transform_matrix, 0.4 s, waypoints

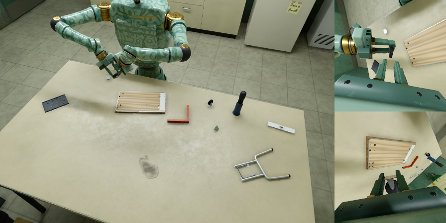R 461 -22 943, 17 63 -76, -67 64 38, 31. L 507 27 1025, -23 -55 -80, 35 72 -60, 21. Base. Camera 1393 590 1854, -62 -19 -76, -30 95 1
right matrix: -0.722 -0.671 0.171 0.461 -0.445 0.639 0.627 -0.022 -0.529 0.377 -0.760 0.943; gripper: 0.031
left matrix: -0.908 0.353 -0.226 0.507 0.418 0.722 -0.552 0.027 -0.032 -0.595 -0.803 1.025; gripper: 0.021
base: 0.000 0.000 0.000

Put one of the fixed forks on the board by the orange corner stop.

right matrix: -0.722 -0.671 0.171 0.461 -0.445 0.639 0.627 -0.022 -0.530 0.377 -0.760 0.943; gripper: 0.001
left matrix: -0.905 0.353 -0.238 0.492 0.425 0.717 -0.552 -0.005 -0.024 -0.601 -0.799 0.976
